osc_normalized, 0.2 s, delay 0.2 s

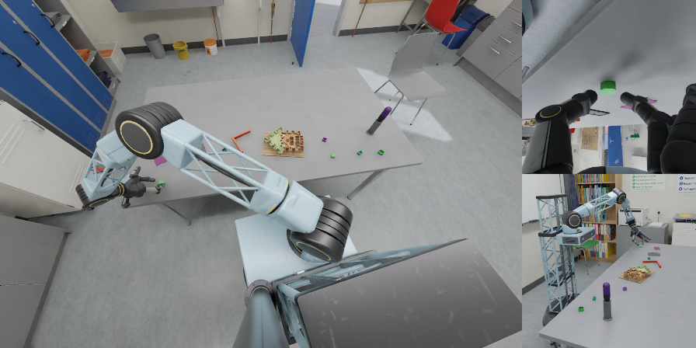R 541 612 44, 46 -40 -80, 69 73 3, 40, tips 0 -33 176, 30 125 157, 0 31 178, -30 122 159. Base. Camera 3 187 877, 47 -13 -88, -26 -96 0

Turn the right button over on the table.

[0.012, -0.009, -0.032, 0.000, 0.000, 0.000, 0.48, 0.000, 0.000, 0.000, 0.000, 0.000, 0.000, 0.000, 0.000, 0.000, 0.000, 0.000, 0.000, 0.000, 0.000, 0.000]
